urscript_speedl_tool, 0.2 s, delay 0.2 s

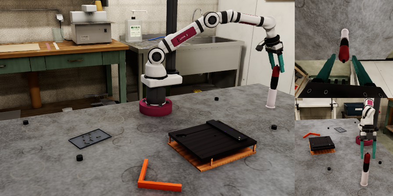R 664 326 1342, 36 93 9, -25 0 97, 54. Camera 537, 0 34 94, 100 0 0

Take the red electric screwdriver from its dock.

speedl(in_tool([0.029, 0.001, 0.074, 0.00, 0.00, 0.00]), a=5)
rq_move(82)
